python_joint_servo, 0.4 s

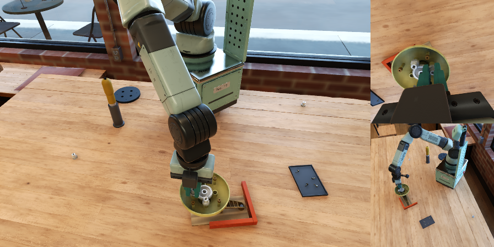R joints -28 57 40 94 -47 47 43, 308 395 129, 0 -1 -100, 71 -70 1, 11. Camera 496 680 667, -39 -63 -67, -83 55 -4
arm.servo_j([-0.492, 0.998, 0.690, 1.636, -0.826, 0.827, 0.757])
arm.gripper.move(0.011)

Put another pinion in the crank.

arm.servo_j([-0.495, 1.003, 0.688, 1.632, -0.826, 0.826, 0.756])
arm.gripper.move(0.009)
